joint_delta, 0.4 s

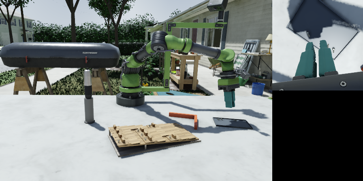R joints -22 61 68 81 -92 84 -140, 287 457 81, 17 11 -98, 55 -84 0, 11. Camera 1157 4 359, -97 2 -24, 2 100 1

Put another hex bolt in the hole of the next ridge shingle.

R463559479446490458396500
